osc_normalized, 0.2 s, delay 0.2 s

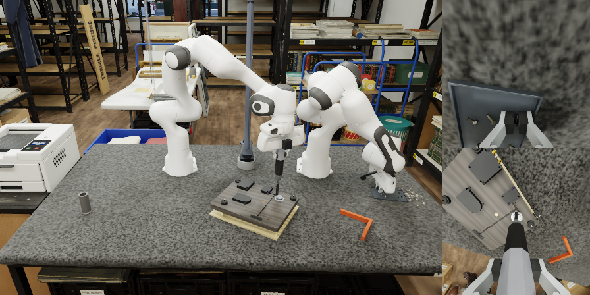R 382 115 267, 1 1 -100, -42 91 0, 32. L 235 627 15, 0 0 -100, -100 -1 0, 6. Camera 1585 -92 879, -90 -3 -44, -3 100 0

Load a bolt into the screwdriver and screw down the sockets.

[0.002, 0.000, -0.002, 0.000, 0.000, 0.000, 0.44, 0.000, 0.000, 0.000, 0.000, 0.000, 0.000, 0.88]
